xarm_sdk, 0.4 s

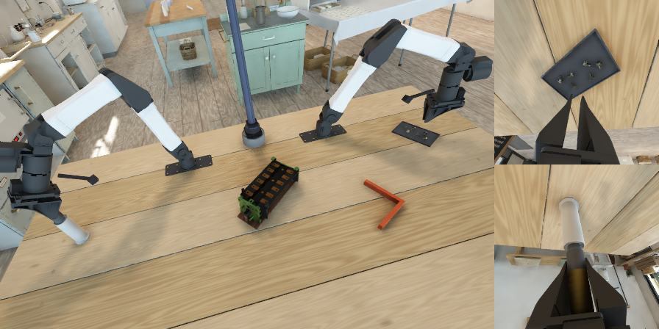R 293 -676 150, 34 -51 -79, 84 55 1, 30. L 201 654 75, 7 16 -98, -92 38 0, 16. Camera 820 -148 682, -70 9 -70, 23 97 -11
right.set_servo_cartesian([293.2, -676.0, 149.7, 179.4, 37.5, 122.8])
right.set_gripper_position(337)
left.set_servo_cartesian([200.7, 654.3, 75.4, -179.9, 10.0, -112.5])
left.set_gripper_position(181)

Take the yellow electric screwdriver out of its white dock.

right.set_servo_cartesian([293.3, -676.0, 149.6, 179.4, 37.5, 122.8])
right.set_gripper_position(282)
left.set_servo_cartesian([200.7, 654.2, 75.3, -179.8, 9.9, -112.5])
left.set_gripper_position(179)
